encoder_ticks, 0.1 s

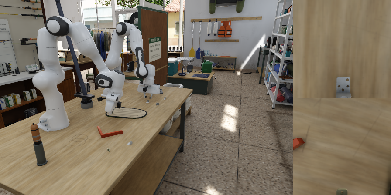R joints 19 6 7 152 2 36 8, 387 -193 91, -24 -8 -97, -28 96 -1, 12. L joints -15 15 25 156 46 12 56, 435 299 49, 1 -26 -97, -100 -4 1, 34. Camera 1134 -1221 605, -40 86 -32, 91 42 -2
2267,2117,2127,3780,2076,2460,2135,12,1882,2213,2330,3818,2576,2188,2687,34

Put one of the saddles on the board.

2308,2119,2172,3786,2130,2450,2202,11,1881,2213,2331,3818,2577,2188,2686,34
